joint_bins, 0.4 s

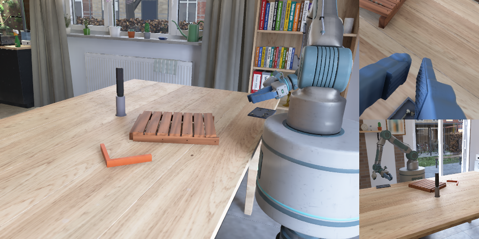R joints 84 46 118 66 71 13, 282 -371 83, 83 36 -42, 41 -91 5, 12. Torso joints 117. Base. Camera 67 942 405, 37 -87 -32, -92 -40 3

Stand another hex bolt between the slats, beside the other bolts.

163 147 133 189 145 117 34 128 128 128 128
